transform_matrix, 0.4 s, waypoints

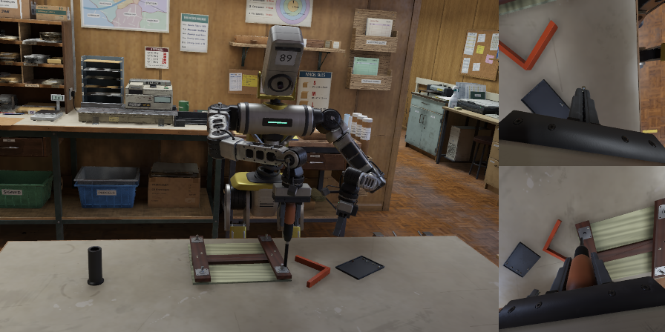R 547 -29 949, 0 1 -100, 0 -100 -1, 34. L 392 189 845, 6 -20 -98, -93 34 -13, 2. Base. Camera 1874 -374 1515, -95 15 -28, 14 99 6
right matrix: 1.000 0.000 -0.003 0.547 0.000 -1.000 0.008 -0.029 -0.003 -0.008 -1.000 0.949; gripper: 0.034
left matrix: -0.356 -0.933 0.060 0.392 -0.920 0.338 -0.200 0.189 0.166 -0.127 -0.978 0.845; gripper: 0.002
base: 0.000 0.000 0.000

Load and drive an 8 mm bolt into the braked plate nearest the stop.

right matrix: 1.000 -0.001 -0.002 0.547 -0.001 -1.000 0.007 -0.030 -0.002 -0.007 -1.000 0.945; gripper: 0.025
left matrix: 0.103 -0.978 0.183 0.334 -0.925 -0.162 -0.343 0.126 0.365 -0.134 -0.921 0.866; gripper: 0.000
